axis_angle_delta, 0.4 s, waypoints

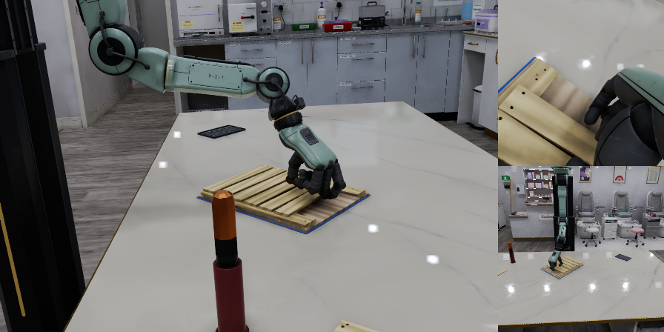R 543 -46 21, -10 11 -99, 73 -67 -15, 30, tips 22 23 129, 22 90 130, 8 53 89, -13 48 80. Base. Camera 398 -1089 445, 0 95 -32, 100 -2 -5

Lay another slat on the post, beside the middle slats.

position: 0.3 -0.3 0.5; thumb: 0.0 0.0 0.0; index: 0.0 0.0 0.0; middle: 0.0 0.0 0.0; ring: 0.0 0.0 0.0
